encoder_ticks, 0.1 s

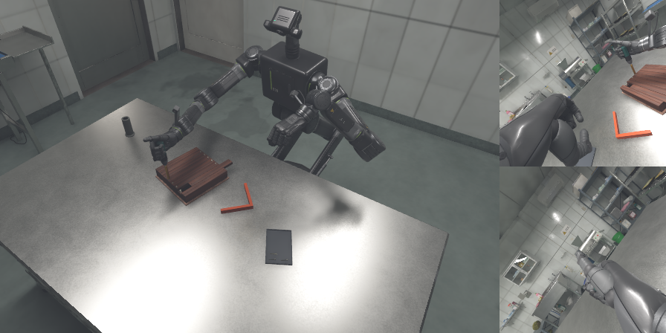R joints 71 13 -52 61 -2 -14 143, 788 -7 235, 49 87 5, 87 -49 0, 0, tips 65 95 80, 22 43 70, 5 42 70, -11 40 70, -29 46 72. L joints 61 64 -16 124 67 -85 30, 487 298 274, 30 -6 -95, -93 20 -31, 5, tips 17 -32 106, 18 -62 108, 6 -43 74, -10 -40 66, -21 -39 60. Torso joints 190. Base. Camera 1242 891 1059, -53 -51 -68, -70 72 1
2860,2198,1461,2741,2023,1889,3679,0,65,95,80,22,43,70,5,42,70,-11,40,70,-29,46,72,2748,2776,1865,3462,2807,1080,2388,5,17,-32,106,18,-62,108,6,-43,74,-10,-40,66,-21,-39,60,190,0,0,2048

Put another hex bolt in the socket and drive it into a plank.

2848,2190,1476,2734,2009,1896,3680,0,64,95,80,22,45,67,5,43,67,-11,41,66,-29,46,71,2750,2775,1864,3461,2806,1079,2388,6,17,-32,107,18,-62,108,6,-43,74,-10,-40,66,-21,-39,60,190,0,0,2048
